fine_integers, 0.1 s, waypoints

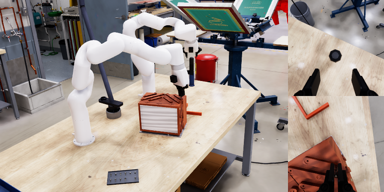R 485 72 242, 5 12 -99, 97 -24 2, 6. L 219 688 270, -22 45 -87, 90 44 0, 62. Camera 1299 -1315 907, -57 73 -39, 80 59 -7
48520,7219,24241,-24189,-18874,-1784,599,21910,68777,26967,-14183,-22631,-3777,6243

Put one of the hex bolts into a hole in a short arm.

48542,7333,23730,-24185,-18877,-1793,0,21864,68770,27019,-14145,-22657,-3717,6243
